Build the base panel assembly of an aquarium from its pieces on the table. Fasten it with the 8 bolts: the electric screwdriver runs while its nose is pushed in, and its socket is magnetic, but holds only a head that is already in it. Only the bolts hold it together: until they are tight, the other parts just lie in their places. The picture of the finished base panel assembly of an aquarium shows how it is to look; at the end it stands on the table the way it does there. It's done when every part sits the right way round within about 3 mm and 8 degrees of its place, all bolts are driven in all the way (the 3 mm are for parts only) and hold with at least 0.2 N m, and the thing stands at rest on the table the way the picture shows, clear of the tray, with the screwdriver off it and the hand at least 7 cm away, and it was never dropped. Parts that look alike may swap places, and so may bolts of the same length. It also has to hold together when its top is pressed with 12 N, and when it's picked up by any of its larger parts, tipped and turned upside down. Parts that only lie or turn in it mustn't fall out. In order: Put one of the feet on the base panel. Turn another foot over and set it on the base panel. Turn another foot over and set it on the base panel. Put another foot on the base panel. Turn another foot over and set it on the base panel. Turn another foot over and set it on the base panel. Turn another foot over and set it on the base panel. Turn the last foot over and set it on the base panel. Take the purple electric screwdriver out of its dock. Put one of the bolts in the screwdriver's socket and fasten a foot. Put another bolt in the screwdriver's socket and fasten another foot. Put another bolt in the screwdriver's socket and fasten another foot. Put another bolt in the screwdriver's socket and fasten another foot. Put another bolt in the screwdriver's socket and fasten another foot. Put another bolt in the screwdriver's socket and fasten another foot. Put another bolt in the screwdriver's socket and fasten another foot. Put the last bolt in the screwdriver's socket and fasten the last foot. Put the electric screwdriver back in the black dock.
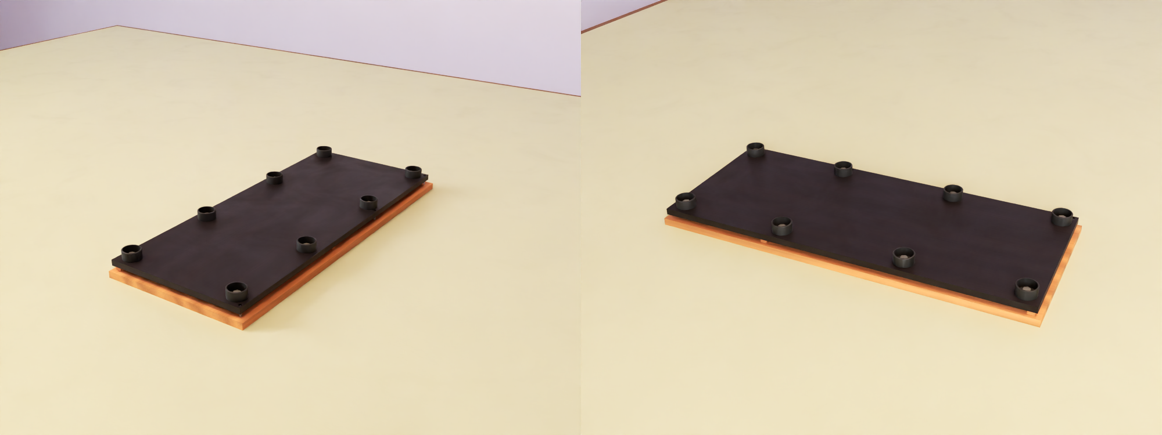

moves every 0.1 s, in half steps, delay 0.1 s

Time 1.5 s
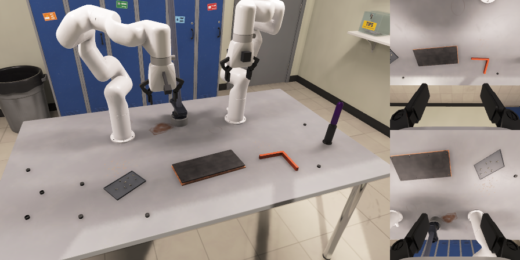C533 R469622494499600501405500469089e379569550 L545608518499600500595501532089e583567615

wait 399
R500500500500500500460
R493502492500504500460
R484504481500510500460
R469508467500518500500
R458512455500526500460
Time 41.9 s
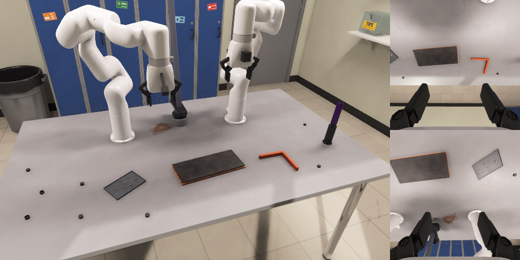C533 R467623491499600501404500474076e379569551 L545608518499600500595501532089e583567615

R443518443500534500460
R438524437500538500466
R430528436500540500500
R431532441500540500500
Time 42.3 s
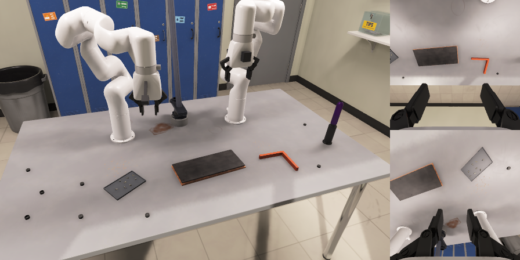C533 R455627479500600501400500498039e378569553 L545608518499600500595501532089e583567615

R428536445500540500500
R430536448498540501500
R427536450498540501500
R425540451500540500500
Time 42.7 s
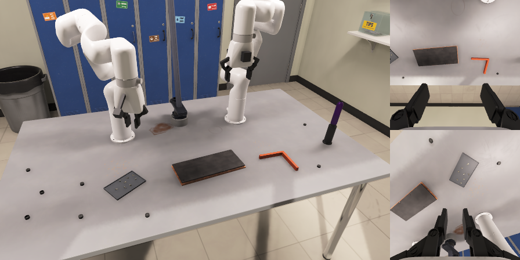C533 R440634468500600501404499527028e379569555 L545608518499600500595501532089e583567615

R422542453500540500500
R424542457498540501500
R424544461498540501500
R423544464497540499500
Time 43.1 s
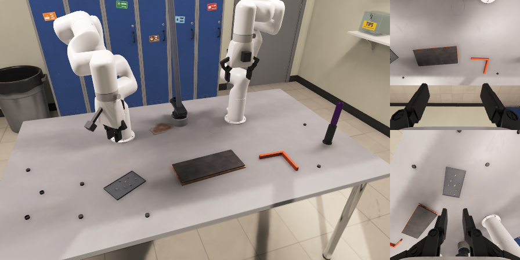C533 R424643459500600502415499553028e381568556 L545608518499600500595501532089e583567615

R424544468497540499500e509496492
R424544473500538500500
R419548476500540500500
R418548474498540501500
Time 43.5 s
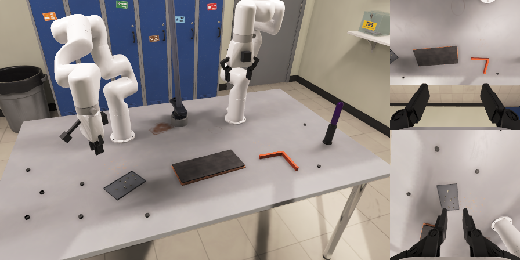C533 R408652452500600502434499575028e385567554 L545608518499600500595501532089e583567615

R415550478498540501500
R417552481500538500500
R412552484500540500500
R414554488498540501500
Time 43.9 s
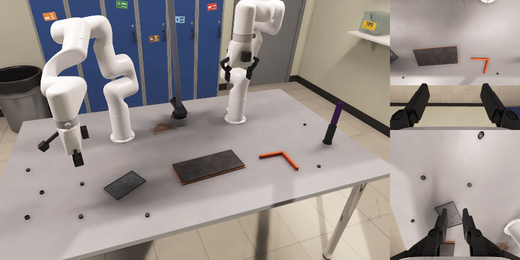C533 R390663448501600502458498591028e391565548 L545608518499600500595501532089e583567615

R413554490497538499500
R408558493498540501500
R408556493498540501500
R410558497498538501500
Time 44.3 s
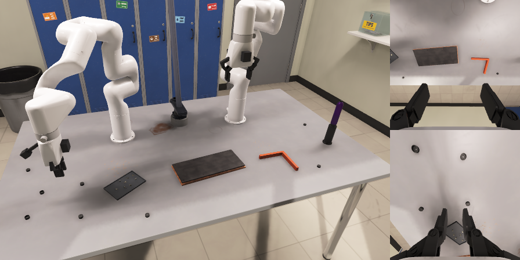C533 R372674446501600502486498599028e405565536 L545608518499600500595501532089e583567615

R410564501498538501500
R417570504498536501500
R431568505498528501500
R447566505498522501500e497538435
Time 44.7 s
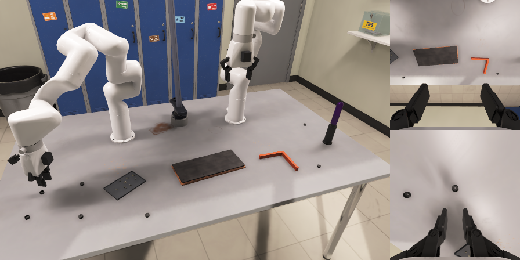C533 R353688447500600501513499599028e414573516 L545608518499600500595501532089e583567615

R470552501497514499500
R488536503
R496516498
hold
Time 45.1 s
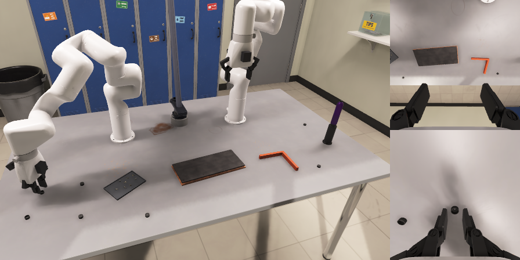C533 R347697448501600501521499598028e413579506 L545609518499600500595501532089e583567615

hold
R502498499500500500500
R503500501
hold
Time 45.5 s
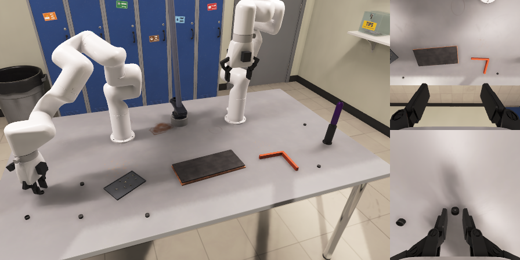C533 R347697447501600501521499598028e413579506 L545608518499600500595501532089e583567615

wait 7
R500506500
R500510500
R500514500
R500514500
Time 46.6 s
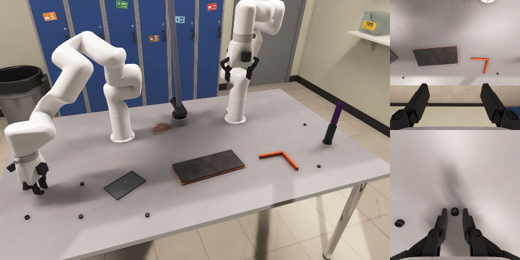C533 R347699448501600501521499598028e413580505 L545608518499600500595501532089e583567615

hold
R498504501
hold
R500500500500500500482
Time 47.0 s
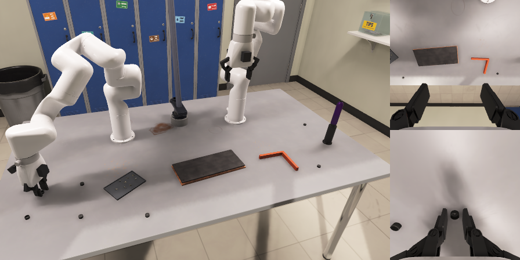C533 R347700448501600501521499598028e413580504 L545608518499600500595501532089e583567615

hold
hold
hold
hold
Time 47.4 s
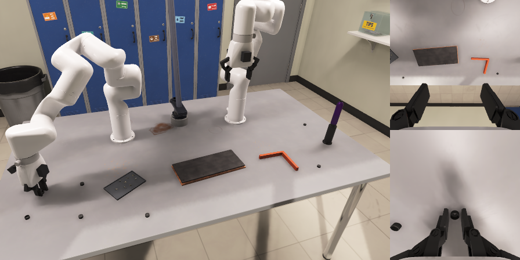C533 R347700448501600501521499598019e413581504 L545608518499600500595501532089e583567615

hold
hold
hold
R500500500500500500490
hold
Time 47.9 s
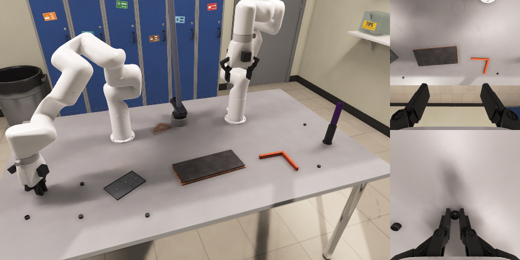C533 R347700448501600501521499598016e413580504 L545608518499600500595501532089e583567615

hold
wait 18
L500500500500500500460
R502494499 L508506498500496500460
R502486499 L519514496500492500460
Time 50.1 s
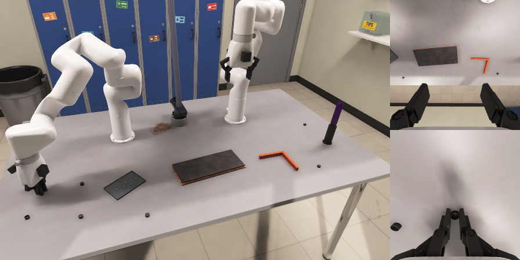C533 R347700448501600501521499598015e413580504 L545608518499600500595501532089e583567615

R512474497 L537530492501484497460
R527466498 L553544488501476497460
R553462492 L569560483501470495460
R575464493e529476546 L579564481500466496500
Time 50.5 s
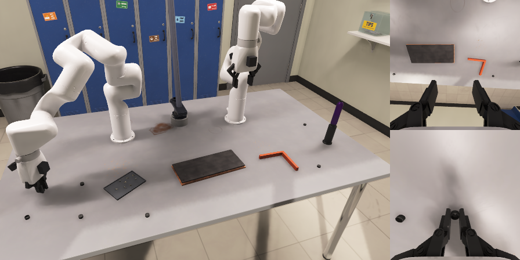C533 R350696447501600500521500598016e414578508 L551614516501600500591499542059e583568616

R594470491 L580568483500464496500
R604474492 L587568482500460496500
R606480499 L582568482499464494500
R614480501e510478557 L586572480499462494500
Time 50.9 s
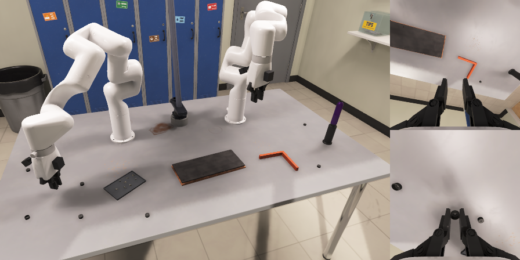C533 R368689445500600500521499598016e419572519 L568628512503600502577496564029e581567617

R611484507 L584572481499462494500
R610486510 L581572480499462494500
R610490514e483484550 L586572480496462493500
R610492517 L584568481496464493500
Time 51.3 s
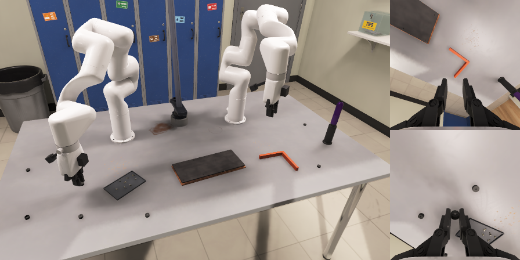C533 R391685446501600500521499598015e418568531 L586643508507600503556493582029e577566612

R607492521e473488537 L584566481496464493500
R607492525e501494534 L581568480496464493500
R604492532 L581568480496464493500
R610492538 L586570480496464493500
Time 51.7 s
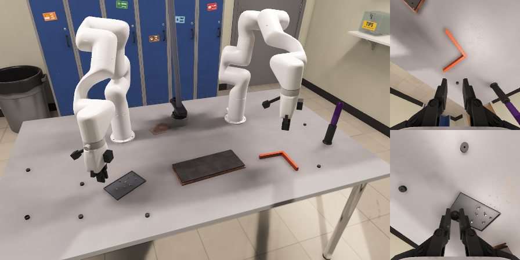C533 R413684450501600501522499598015e415565538 L603657504510599504533493594029e572564601

R605494541 L583568479493464492500
R602498544 L582570482495464491500
R601500545 L582570482495464491500
R602502552 L585572478493464492500
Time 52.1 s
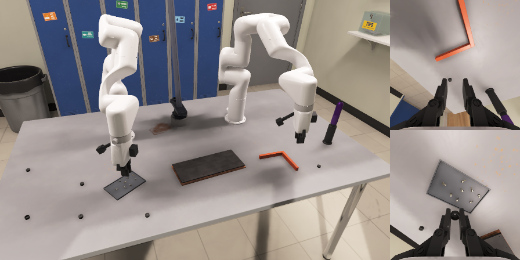C533 R435682458500600501521499598015e428567548 L620672500514599505506494600029e565567582

R595504556 L583570479493464492500
R594508561 L578572480493466492500e504554407
R590512563 L566568482493470492500
R588512564500498500500 L550564487494478494500
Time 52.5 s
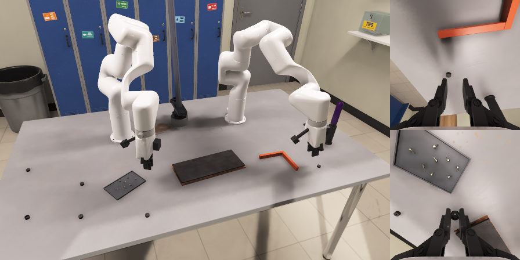C533 R455683470500600501521499598015e433569558 L638686496517598506480498598029e564576561

R583516567 L532552488495486496500
R578524566 L515538494
R563532556 L503520494
R545536541
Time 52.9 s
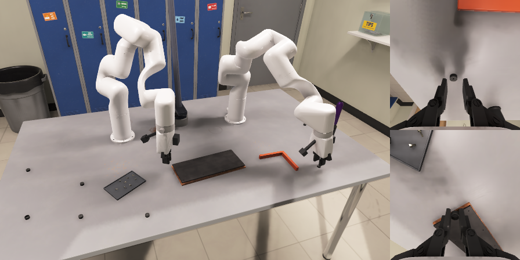C533 R473687483500600501520499598015e436571565 L646697494519598506469501595029e567584552

R524534521 L499502498500500500500
R512530512
R504518502
hold
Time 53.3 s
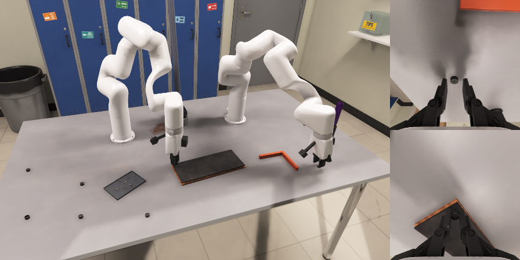C533 R479694489500600501520499598015e439573564 L646698494519598506469501595029e567584551

hold
hold
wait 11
R500502500 L500502500
R502506499 L499508498
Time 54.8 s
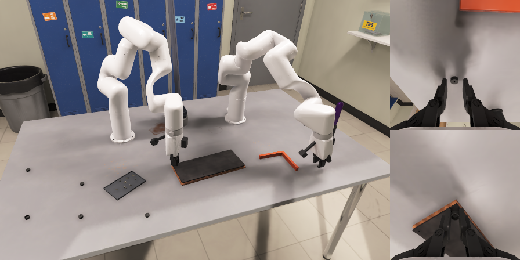C533 R479695489500600501520499598015e439573564 L646698494519598506469501595029e567584551

R503510501 L499514498
R502510499 L499516498
R500508500500500500514 L502514499
R500504500500502500509
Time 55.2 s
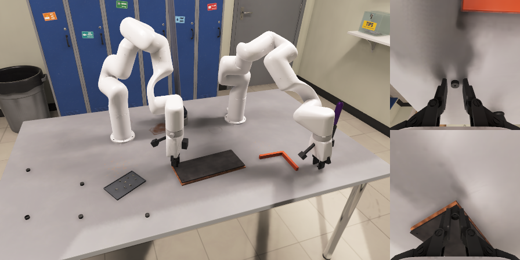C533 R480697489500600501520499598015e441573563 L646701494519598506469501595029e568586550

hold
hold
hold
L498502501
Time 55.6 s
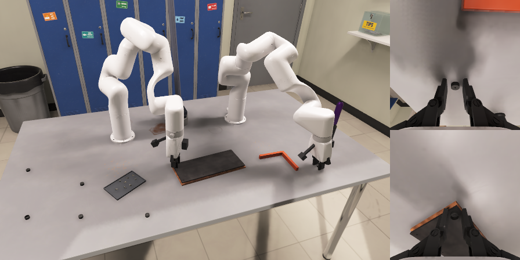C533 R480697489500600501521499598024e441573563 L646701494519598506469501595029e568586550

L498502501500500500481
hold
hold
hold
hold
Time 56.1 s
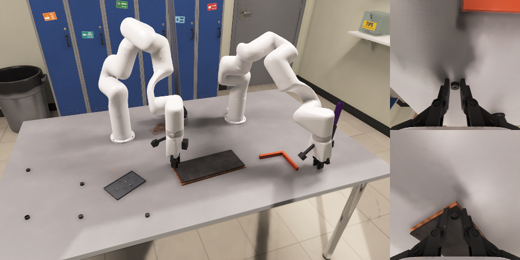C533 R480697489500600501521499598024e441573563 L646701494519598505469501595016e568586550

hold
hold
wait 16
R500494500 L500498500
R500486500 L500492500
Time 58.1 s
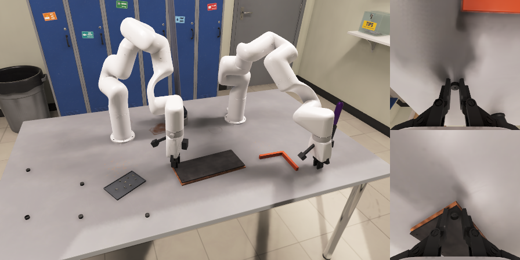C533 R480697489500600501521499598024e441573563 L646701494519598506469501595016e568586550

R502478499501500495500 L493480500498498504500
R504470500503502489500 L481470499495494507500
R510468497506506483500 L462468499495490515500
R518472499511508475500 L443474498492488521500
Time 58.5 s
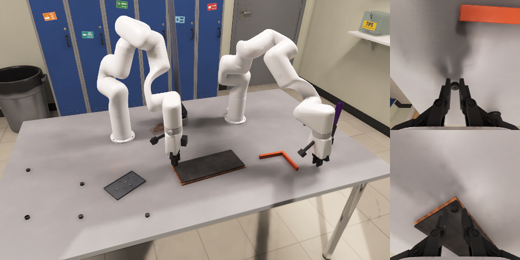C533 R480692489506600502522497598024e436571563 L643697494516599504466502594016e567583552

R519476496512510470500 L431476496490484527500e499472533
R520478498513510467500 L424478500489482532500
R521480500515508466500 L420480498490482534500
R520480498517510465500 L421480500491482536500
